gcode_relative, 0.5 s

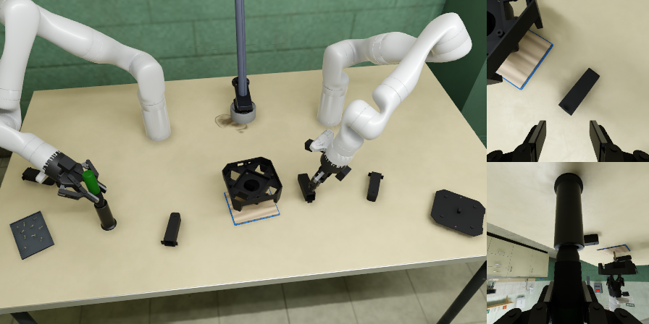R 466 -479 165, 44 76 -49, -86 50 0, 30. L 462 182 117, -21 -19 -96, -67 75 0, 55. Camera 1292 -143 1121, -68 7 -73, 12 99 -1

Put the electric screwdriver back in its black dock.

T1 G91 G1 X0.7 Y0.1 Z-3.0 A0.0 B0.0 C0.0 S20.4
T2 G91 G1 X2.8 Y43.5 Z-28.2 A-3.2 B3.7 C-26.7 S54.8
